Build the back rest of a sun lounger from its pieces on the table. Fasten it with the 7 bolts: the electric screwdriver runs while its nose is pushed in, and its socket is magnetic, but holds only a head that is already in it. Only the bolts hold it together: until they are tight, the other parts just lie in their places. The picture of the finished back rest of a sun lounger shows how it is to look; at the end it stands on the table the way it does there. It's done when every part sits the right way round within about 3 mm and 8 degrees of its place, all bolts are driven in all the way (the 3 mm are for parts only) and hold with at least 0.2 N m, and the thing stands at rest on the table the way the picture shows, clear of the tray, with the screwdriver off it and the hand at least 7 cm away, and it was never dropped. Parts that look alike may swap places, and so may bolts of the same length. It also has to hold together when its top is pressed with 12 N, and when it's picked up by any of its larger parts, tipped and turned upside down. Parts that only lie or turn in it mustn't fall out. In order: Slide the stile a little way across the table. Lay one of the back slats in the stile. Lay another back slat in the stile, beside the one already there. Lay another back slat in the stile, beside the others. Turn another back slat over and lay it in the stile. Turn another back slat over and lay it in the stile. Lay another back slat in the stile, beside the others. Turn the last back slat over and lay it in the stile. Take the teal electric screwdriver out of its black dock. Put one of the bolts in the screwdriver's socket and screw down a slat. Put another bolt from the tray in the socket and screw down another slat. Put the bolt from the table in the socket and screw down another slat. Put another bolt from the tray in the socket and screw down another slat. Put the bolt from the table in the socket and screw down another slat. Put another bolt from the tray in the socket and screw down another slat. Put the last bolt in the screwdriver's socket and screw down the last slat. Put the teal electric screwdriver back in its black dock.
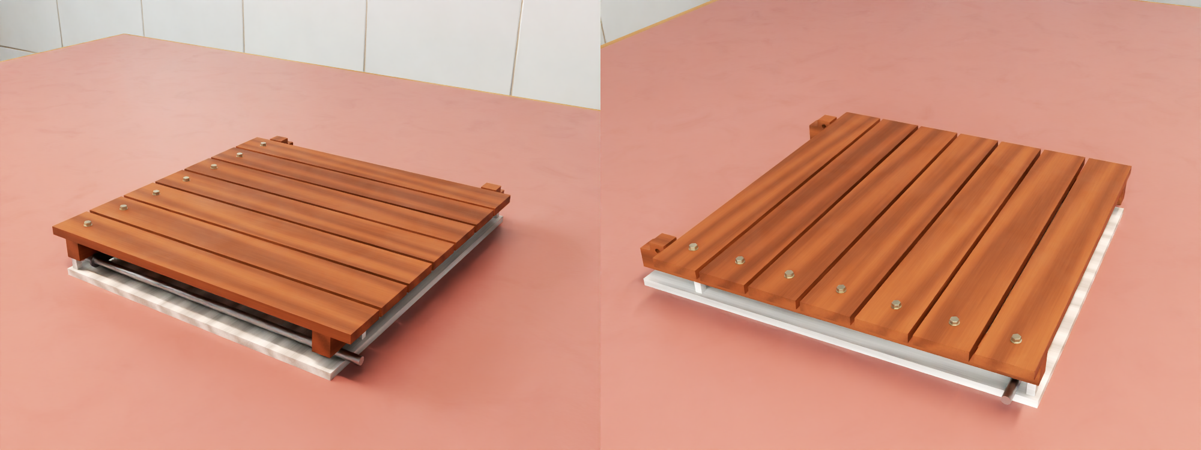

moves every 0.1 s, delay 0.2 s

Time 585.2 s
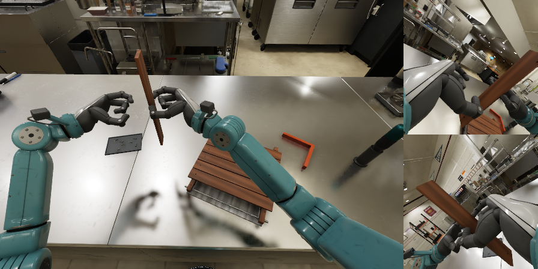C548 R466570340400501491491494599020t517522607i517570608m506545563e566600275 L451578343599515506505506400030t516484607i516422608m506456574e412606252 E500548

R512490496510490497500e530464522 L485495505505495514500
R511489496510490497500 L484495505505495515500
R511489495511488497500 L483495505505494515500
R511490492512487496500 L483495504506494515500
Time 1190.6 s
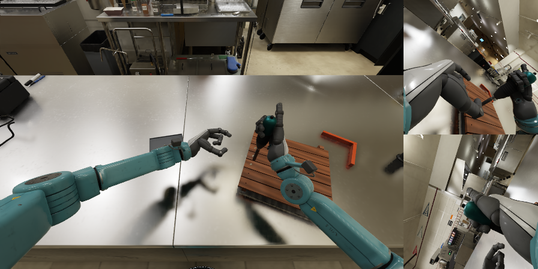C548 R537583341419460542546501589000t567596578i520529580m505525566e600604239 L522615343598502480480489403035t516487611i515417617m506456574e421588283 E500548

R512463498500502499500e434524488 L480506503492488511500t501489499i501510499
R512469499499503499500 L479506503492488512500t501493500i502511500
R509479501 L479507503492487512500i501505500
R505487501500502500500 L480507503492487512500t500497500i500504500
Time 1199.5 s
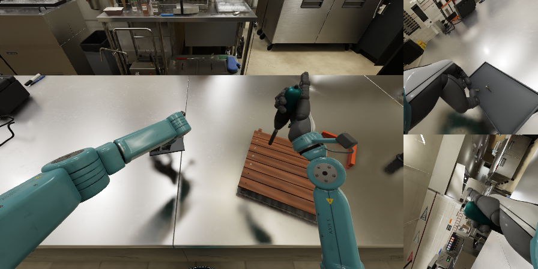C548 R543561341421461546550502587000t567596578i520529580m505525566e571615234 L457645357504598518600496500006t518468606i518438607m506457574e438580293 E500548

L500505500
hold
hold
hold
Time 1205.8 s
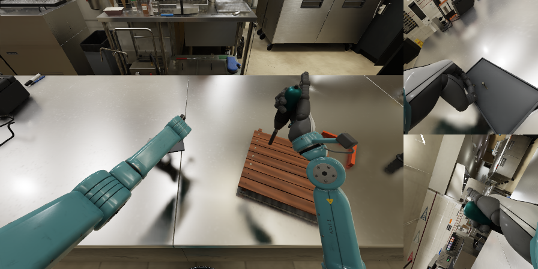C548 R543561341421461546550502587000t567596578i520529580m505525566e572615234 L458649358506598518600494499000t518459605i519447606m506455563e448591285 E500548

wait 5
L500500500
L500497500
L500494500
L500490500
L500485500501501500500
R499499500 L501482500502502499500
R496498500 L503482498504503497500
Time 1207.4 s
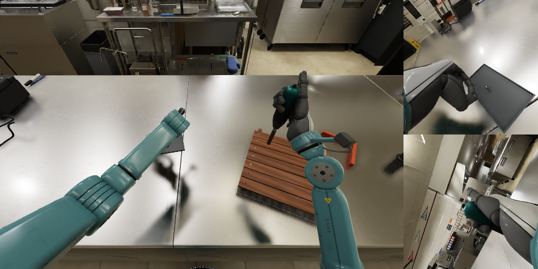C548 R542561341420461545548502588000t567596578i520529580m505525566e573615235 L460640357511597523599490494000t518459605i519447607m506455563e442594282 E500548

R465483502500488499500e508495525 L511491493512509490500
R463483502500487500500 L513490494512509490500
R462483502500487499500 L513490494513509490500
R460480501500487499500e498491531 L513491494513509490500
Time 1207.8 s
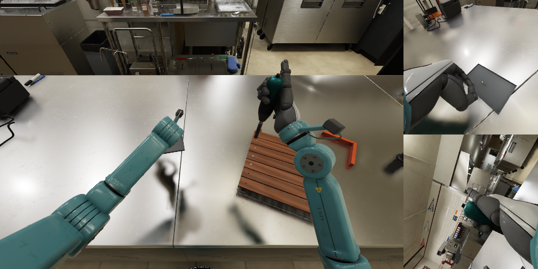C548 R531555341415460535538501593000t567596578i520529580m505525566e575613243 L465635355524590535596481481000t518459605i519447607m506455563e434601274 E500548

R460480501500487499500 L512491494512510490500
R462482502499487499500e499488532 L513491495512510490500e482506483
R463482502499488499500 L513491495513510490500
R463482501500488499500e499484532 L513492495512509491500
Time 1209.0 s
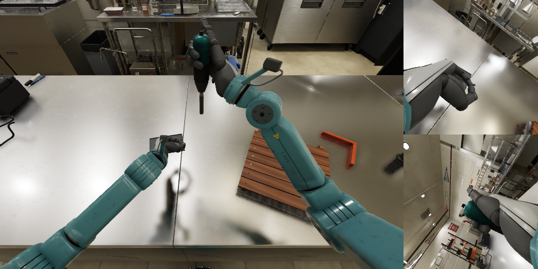C548 R488536341409460491490501599000t567596578i520529580m505525566e573598277 L484622349575541552564470429000t518459606i519447607m506455563e418608252 E500548

L513492495512509490500
L513491495513509490500
L514492496513510490500
L514492497512509490500
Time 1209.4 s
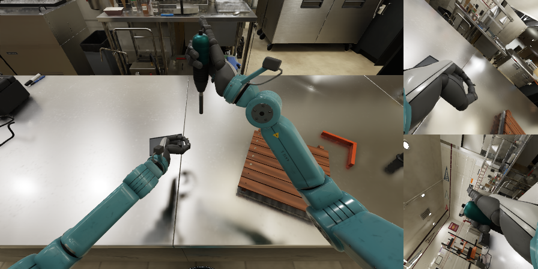C548 R488536341409460491489501599000t567596578i520529580m505525566e573598277 L490618346587520546550476417000t518459606i519447607m506455563e417609247 E500548

L514492496512509491500
L514491496513510490500
L513491497512509491500i502508495
L511493498510507492500
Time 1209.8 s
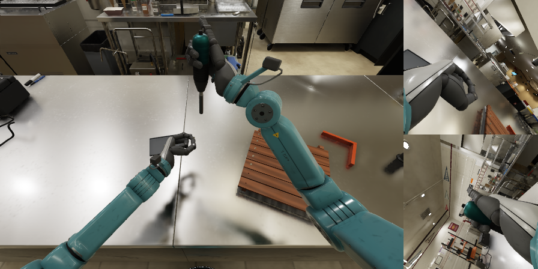C548 R488536341409460491490501599000t567596578i520529580m505525566e573598277 L497613344594500535535486407000t518458606i519447607m506455563e420611246 E500548

R500499500501500500500 L509495498508506494500
L507497498506504496500t501494497
L504498499503503497500
Lt501493496i501506497
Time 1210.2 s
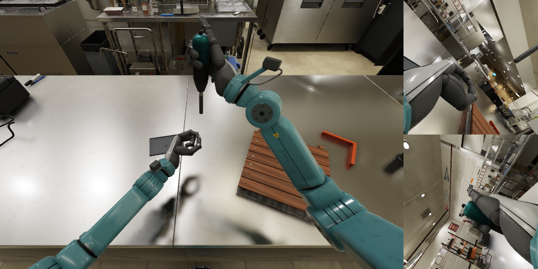C548 R488536341409460491490501599000t567596578i520529580m505525566e573598277 L501610343596484523523498403000t518459606i519448607m506455563e425612248 E500548

L500500500500500500500
L500500500500500500500
hold
hold
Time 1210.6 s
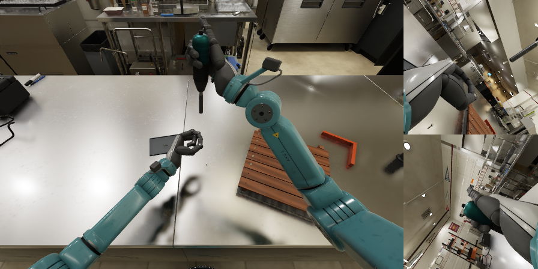C548 R488536341409460491490500599000t567596578i520529580m505525566e573597277 L502609343596481520521500402000t518458606i519449607m506455563e426612248 E500548

hold
hold
hold
hold
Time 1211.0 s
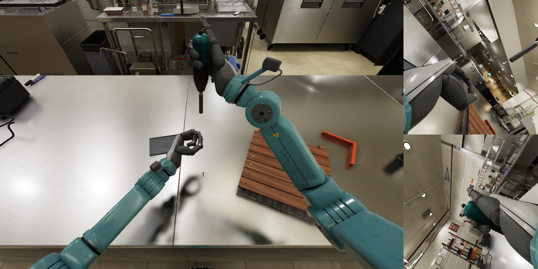C548 R488536341409460491490500599000t567596578i520529580m505525566e573597277 L502609343596481520521500402000t518458606i519449607m506455563e426612249 E500548

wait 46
R500498500
R500496500
R500493500
R501490500
R504489500500502499500e500498503 L499500499i501505497
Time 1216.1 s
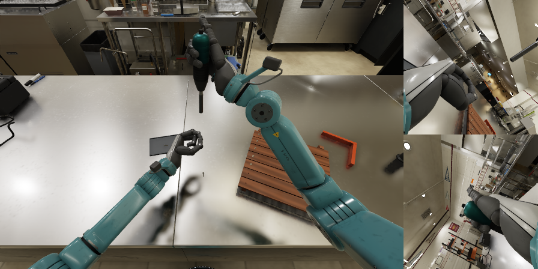C548 R488536341409460491490500599000t567596578i520529580m505525566e573597277 L502609343596481520521500402000t518458606i519449607m506455563e426612249 E500548

R510492500500504499500 L495501499498498500500t500499498i500500499m500501503
R519499499500506500500 L490502498496496500500t500506500i499492500m500501507
R528508498500509500500e511512481 L484503496493493501500t499510501i498489501
R536515497500511499500 L478505495490491501500m500500504
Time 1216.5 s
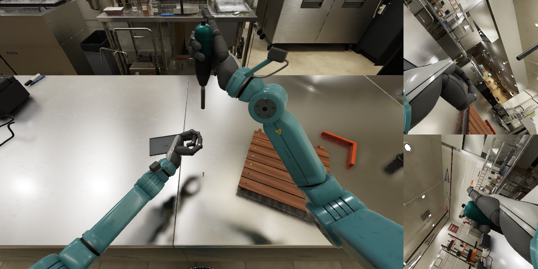C548 R490532341408460493492501600000t567596578i520529580m505525566e572597278 L502609343596481521522499402000t518458606i519449607m506456564e425612248 E500548

R542520497500513499500 L473506494488489501500m500500502
R543523498500513500500 L469507494487487501500t500502500m500500502
R541524499500513500500 L468507494487487501500m500500502
R539524499500513499500 L469506494487487500500m500500502
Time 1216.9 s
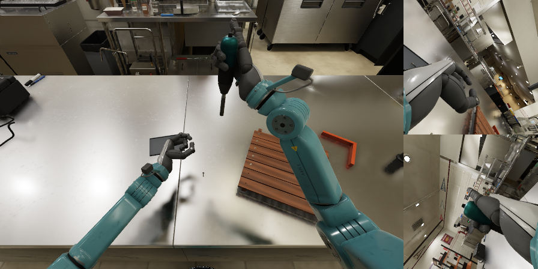C548 R502537341408460505505501600000t567596578i520529580m505525566e578603267 L494611342593485533531488406005t517467607i518439608m506456570e422613239 E500548

R538524499500513499500 L471505494487488500500m500500502
R539524498500513500500 L473505494488488501500m500500502
R542524497500513500500 L472505494488487501500m500500502e500500485
R541523498500513499500 L471505494487487501500
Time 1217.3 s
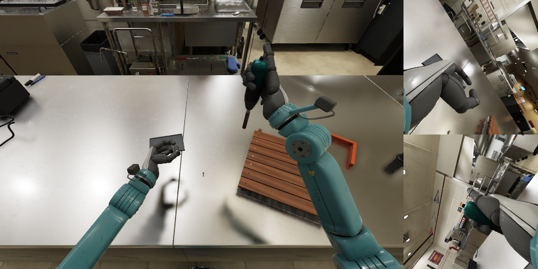C548 R522548341412461525527501596000t567596578i520529580m505525566e583609252 L479615339584496554550469419006t517468606i518438608m506457572e420613229 E500548

R535521499500512499500 L470506494486487501500
R527517500500510500500 L471506494486487501500
R518511500500506500500 L471505494487487501500
R509506499500503500500 L470505495487487501500
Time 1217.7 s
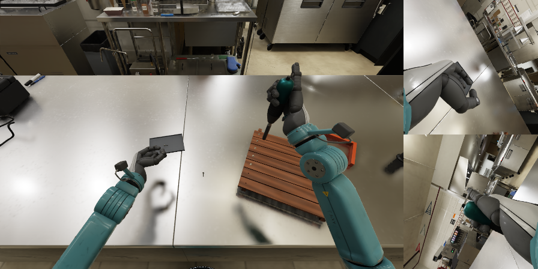C548 R539558341418461541544501590000t567596578i520529580m505525566e586611239 L466617337573509568564456437006t517468606i518438608m506457574e420613223 E500548

R503503500 L470506495486487501500
L470506495486487501500e503501504
R500499500 L471506496487487501500
L471506497487487501500
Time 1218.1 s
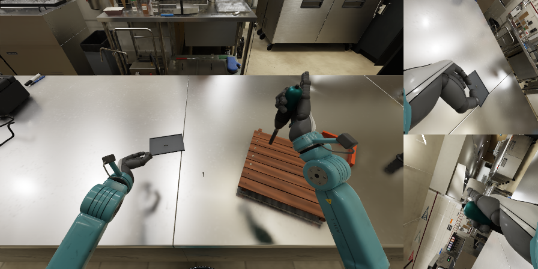C548 R544562341420460546550501587000t567596578i520529580m505525566e586611235 L453620335559525577575447460006t517468606i518438608m506457574e422613221 E500548

L472506496486487501500e503502513
L472506496486487501500
L470506497486487501500
L470506497486487501500
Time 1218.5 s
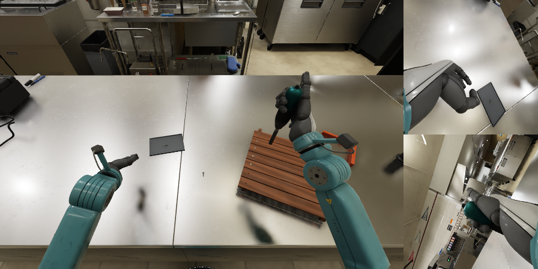C548 R544561341420460546550501587000t567596578i520529580m505525566e586611235 L440624334543541580580442486006t517468606i518438608m506457574e423614225 E500548

L469506497486487502500e499499520
L469506496486487502500
L469506497486487501500
L469506497486487501500
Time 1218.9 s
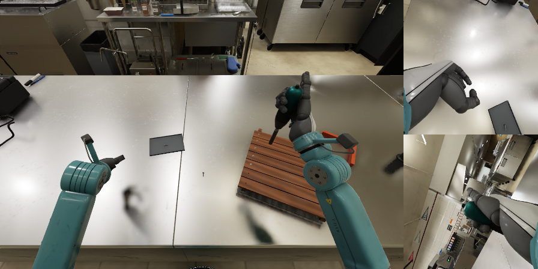C548 R544561341421460546550501587000t567596578i520529580m505525566e586611235 L427627332528558577581443513006t517468606i518438608m506457574e424614232 E500548

L469506497486487501500e494495523
L470506497487487501500
L471506497487487501500
L472506498487488501500
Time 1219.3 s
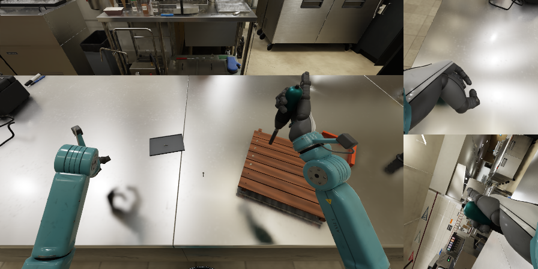C548 R544562341420460546550501587000t567596578i520529580m505525566e586611235 L413630330513573567577450539006t517468606i518438608m506457574e422612242 E500548

L471507498487488502500
L469507498487487502500
L468506497487487501500e510493528
L469505497486487501500e522493531
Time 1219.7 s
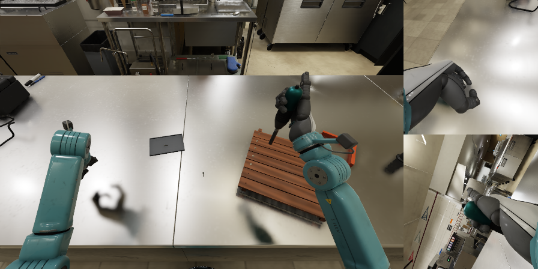C548 R544562341420460546550501587000t567596578i520529580m505525566e586611235 L400634329501585553568461561006t517468606i518438608m506457574e420609251 E500548

L471507497486487501500e518489533
L470507498486487502500e505484531
L469507498486488502500
L470507499487488502500
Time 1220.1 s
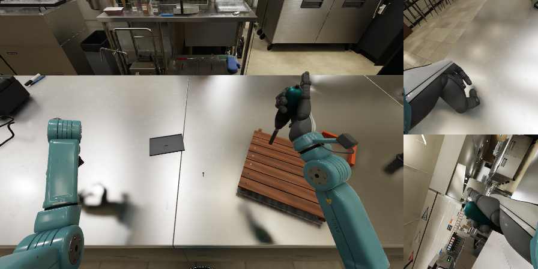C548 R544561341421460546550501587000t567596578i520529580m505525566e586611235 L386637327491593535555476580006t517468606i518438608m506457574e425605264 E500548

L473506499489489501500
L478505498491491501500
L484503498493494501500
L491502499496496500500
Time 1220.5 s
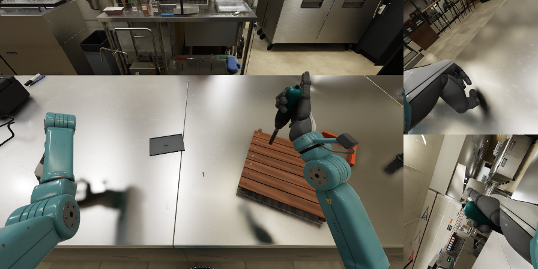C548 R544561341420460546550501587000t567596578i520529580m505525566e586611235 L373640325485598514540493591006t517468606i518438608m506457574e420596276 E500548

hold
hold
L500500500
hold
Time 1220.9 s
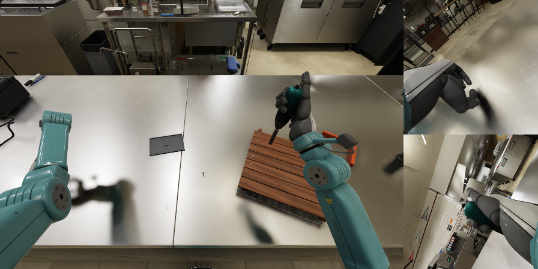C548 R544561341420460546550501587000t567596578i520529580m505525566e586611235 L369641324484599506533500594006t517468606i518438608m506457574e417590281 E500548

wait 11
B501495495
B503484483
B504470468
B505457455
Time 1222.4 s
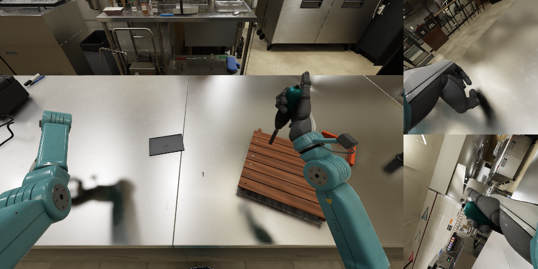C548 R544561341420460546550501587000t567596578i520529580m505525566e587611235 L369641325484599506534499594006t517468606i518438608m506457574e418590281 E500548

R503500500 B506448446
B507443441
B507442440
B507445443
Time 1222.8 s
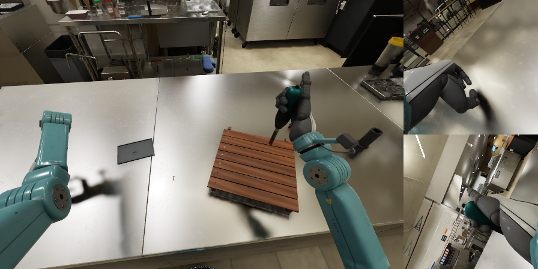C548 R544561341421460546550501587000t567596578i520529580m505525566e586611235 L369641325484599506534499594006t517468606i518438608m506457574e417590281 E500548

B506453451
B504464461
B503476474
B502490489
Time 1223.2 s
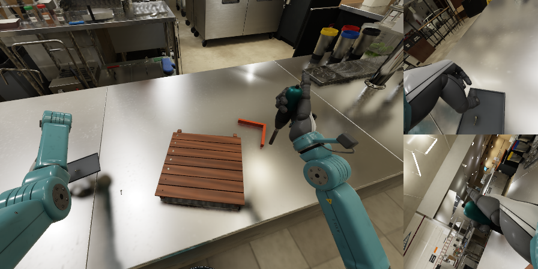C548 R544562341420460546549501587000t567596578i520530580m505525566e585611235 L368640324484599506534500594006t517468606i518438608m506457574e416590281 E500548

hold
hold
hold
hold
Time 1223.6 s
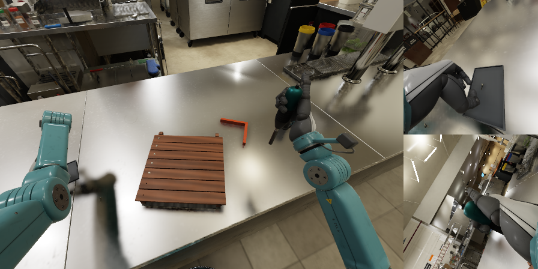C548 R544562341420460546549501587000t567596578i520530580m505525566e586611235 L369641324484599506534500594006t517468606i518438608m506457574e417590281 E500548

hold
hold
hold
hold
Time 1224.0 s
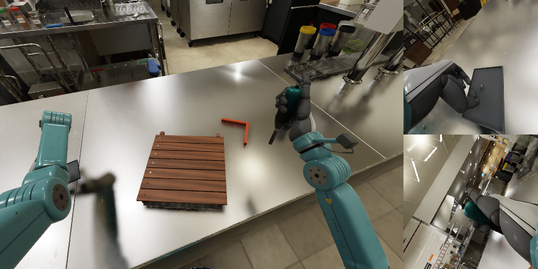C548 R544561341420460546550501587000t567596578i520530580m505525566e586611235 L369641325484599506534499594006t517468606i518438608m506457574e417590281 E500548

hold
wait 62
L499502500
L497504500
L495508501
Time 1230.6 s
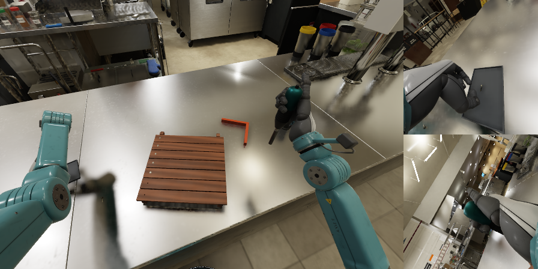C548 R544561341420460546550501587000t567596578i520530580m505525566e586611235 L369641325484599506534499594006t517468606i518438608m506457574e417590281 E500548

L493512501
L493513500500499500500
L495512500
L497509500
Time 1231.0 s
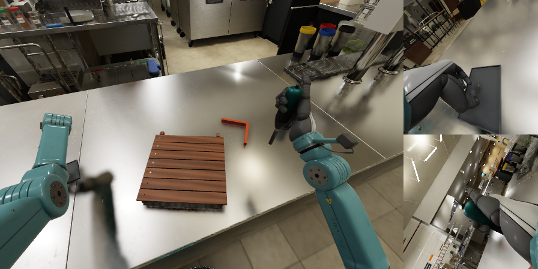C548 R544561341420460546550501587000t567596578i520530580m505525566e586611235 L367644325484599506534500594006t517468606i518438608m506457574e416588282 E500548

L499505500
L500502500
hold
L500501500
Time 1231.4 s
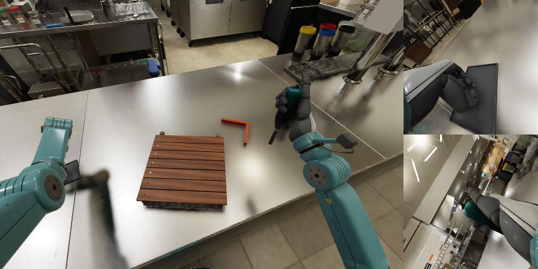C548 R544561341420460546550501587000t567596578i520530580m505525566e586611235 L365648325484599506533499594006t517468606i518438608m506457574e414585284 E500548

hold
hold
hold
hold
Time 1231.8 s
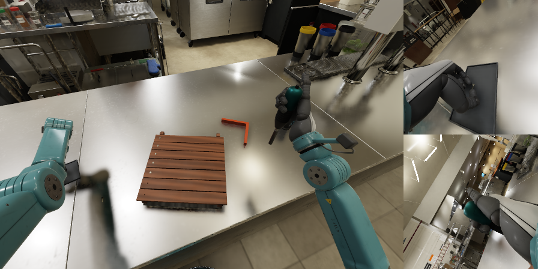C548 R544561341420460546550501587000t567596578i520530580m505525566e586611235 L365648325484599506533499594006t517468606i518438608m506457574e414585284 E500548

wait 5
L500502500
L500503500
L500502500
L500502499
hold
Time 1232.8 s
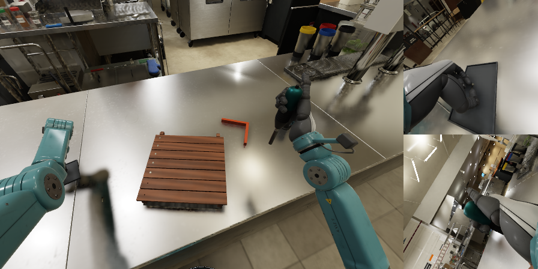C548 R544561341420460546550501587000t567596578i520530580m505525566e586611235 L365649325484599506533499594006t517468606i518438608m506457574e414585284 E500548

hold
L500502500
hold
hold
hold
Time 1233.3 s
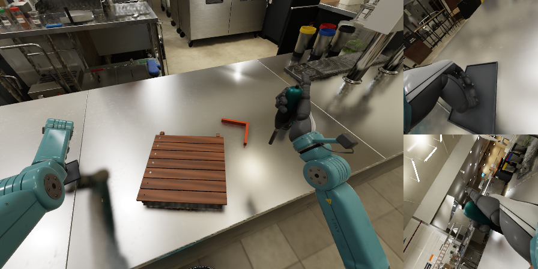C548 R544561341420460546550501587000t567596578i520530580m505525566e586611235 L365649325484599506533499594006t517468606i518438608m506457574e414585284 E500548

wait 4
Lt501497499i501503499m500500499
Lt501493498i501506498m500500497
Lt501492497i501507497
L500502499i501505498m500500497
Lt500496499i501504499m500500497
Lm500500497
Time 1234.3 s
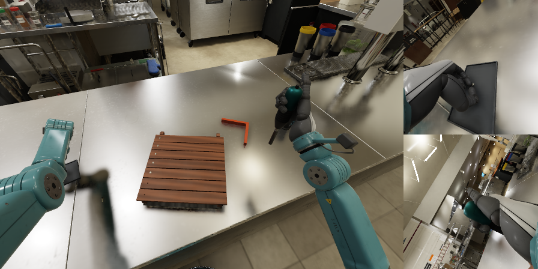C548 R544561341420460546550501587000t567596578i520530580m505525566e586611235 L365650325484599506533499594000t518462604i519443606m507457572e414585284 E500548

L501501500t500497500i500503500m500500497
L500502500t500496499i500504499m500500497
Lm500500497
L501503500t500495498i501505498m500500497
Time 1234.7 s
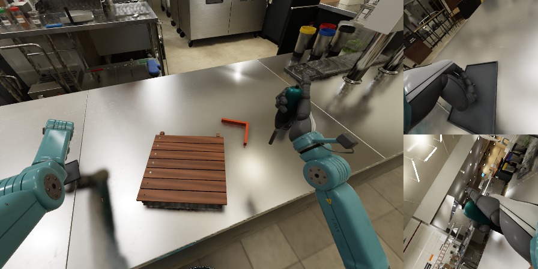C548 R544561341420460546550501587000t567596578i520530580m505525566e586611235 L365650325484599506533499594000t519459604i519446605m507457568e414585284 E500548

hold
L501503500500500500500m500499498
L500502500
Lm500499499
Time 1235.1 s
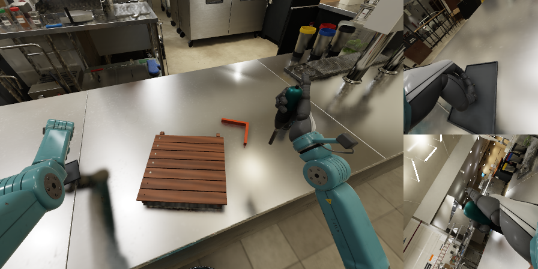C548 R544561341420460546550501587000t567596578i520530580m505525566e586611235 L365650325484598506533500594000t518459604i519446606m507457564e414585284 E500548

Lm500499499
hold
hold
L500503500
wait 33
L500502500
L500501500
L500498500
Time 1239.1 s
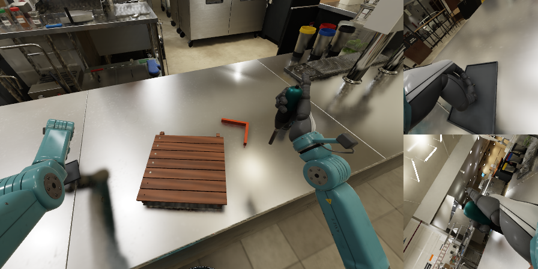C548 R544561341420460546550501587000t567596578i520530580m505525566e586611235 L365650325484598506533500595000t518459604i519446606m507455563e414585284 E500548

L500495500
L501490500i501506497
L501485500501501500500
R499499500 L505483500502502500500
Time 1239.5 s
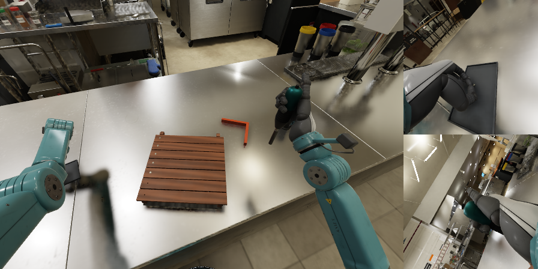C548 R544561341420460546550501587000t567596578i520530580m505525566e586611235 L365649325484599506533500594000t518459604i519446606m507455562e415585283 E500548

R496498500500499499500 L511482500504504500500
R490495500500497499500 L517484501507507500500
R483492500499494500500 L522488501510509499500
R474488501499492500500 L526492501511511499500
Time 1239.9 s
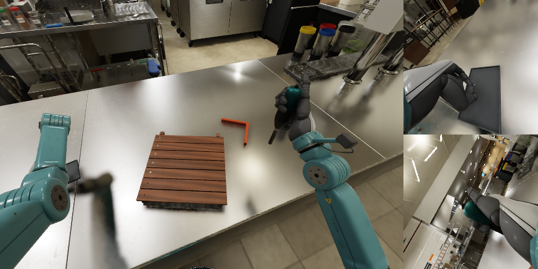C548 R543561341420460545549500587000t567596578i520530580m505525566e586611235 L368642325484598510536496593000t518459605i519446606m507455562e417591279 E500548

R467485501500490499500 L530493501512512499500
R463484501500488499500 L532493502513513499500
R463483501499487499500 L532493502514513499500
R461481502500487499500 L531494501513513499500
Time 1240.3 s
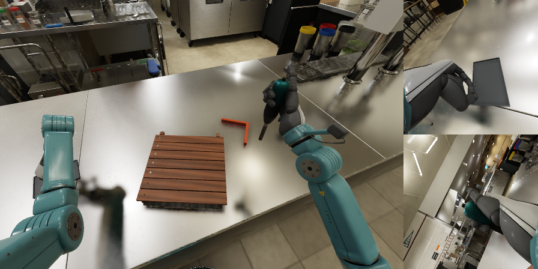C548 R533557341416460536539501592000t567596578i520530580m505525566e585611242 L379637326488595528550481585000t518459605i519446606m507455562e424602269 E500548

R458481502500487499500 L530495501512512499500
R459481502500487499500 L529495502513512499500
R462482502499487499500 L529495502513512499500
R463482502499488499500 L530494501513512499500
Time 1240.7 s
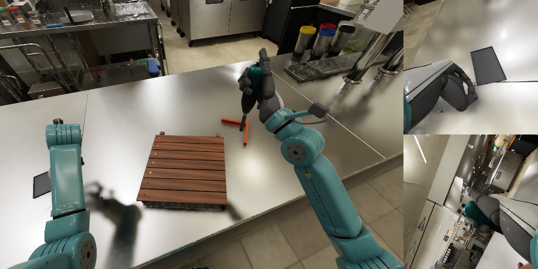C548 R516549341410460519521501598000t567596578i520530580m505526566e583608255 L393634328496588547564466569000t518459605i519446606m507455562e432609258 E500548

R463482502500488499500 L531494502514513499500e505508472
R464483501500489500500 L530494503514513499500e492507470
R468485501500490499500 L529494503513512499500e483504472
R475487500500492499500 L529494504513512499500e479502474
